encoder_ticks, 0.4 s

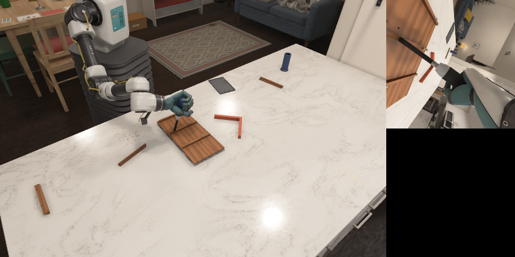R joints 42 24 81 80 -72 -131, 684 -233 165, 91 25 -34, -27 96 -3, 0, tips 36 62 104, 20 35 71, 6 34 70, -9 31 66, -23 35 55. Torso joints 276. Base. Camera 1131 -943 832, -40 62 -67, 85 53 -1
2523,2316,2973,2959,1226,558,0,36,62,104,20,35,71,6,34,70,-9,31,66,-23,35,55,276,0,0,2048

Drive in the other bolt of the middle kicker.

2632,2267,2823,2866,1141,599,0,35,65,103,21,44,57,5,43,56,-9,40,50,-16,47,53,276,0,0,2048
